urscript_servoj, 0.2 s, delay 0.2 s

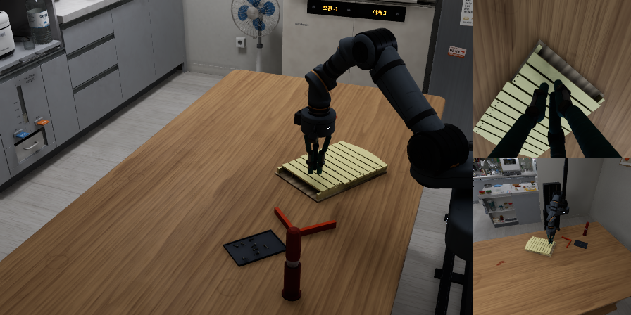R joints -19 54 45 91 -15 49 -6, 553 -199 69, 2 -4 -100, 65 76 -2, 14. Torso joints 712. Base. Camera 192 1249 945, 34 -80 -49, -92 -39 -2
servoj([-0.3364, 0.9502, 0.7876, 1.5819, -0.2602, 0.8582, -0.1034])
rq_move(227)
set_torso([0.712])
set_base([0.000, 0.000, 0.0000])

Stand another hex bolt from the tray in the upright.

servoj([-0.4767, 1.0014, 0.7734, 1.6159, -0.3092, 0.8378, 0.3342])
